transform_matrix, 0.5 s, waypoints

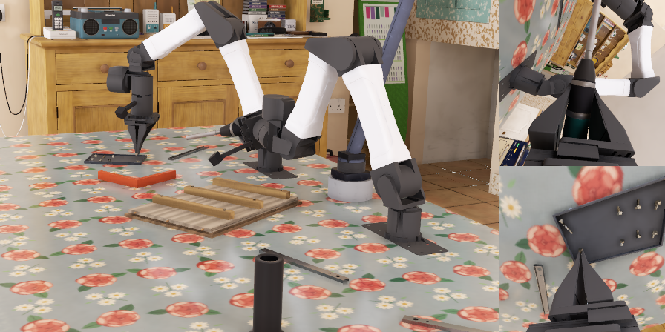R 346 -518 26, 1 -2 -100, 85 -53 2, 1. L 183 -217 128, -20 -98 3, 32 -3 95, 34. Camera 938 1542 473, -40 -89 -22, -92 40 2
right matrix: 0.531 0.847 0.009 0.346 0.847 -0.531 -0.016 -0.518 -0.008 0.016 -1.000 0.026; gripper: 0.001
left matrix: 0.926 0.321 -0.198 0.183 -0.198 -0.033 -0.980 -0.217 -0.321 0.947 0.033 0.128; gripper: 0.034

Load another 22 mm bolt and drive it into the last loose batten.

right matrix: 0.342 0.939 0.020 0.346 0.940 -0.342 -0.017 -0.481 -0.009 0.025 -1.000 0.050; gripper: 0.000
left matrix: 0.926 0.321 -0.198 0.183 -0.198 -0.034 -0.980 -0.217 -0.321 0.946 0.032 0.128; gripper: 0.024
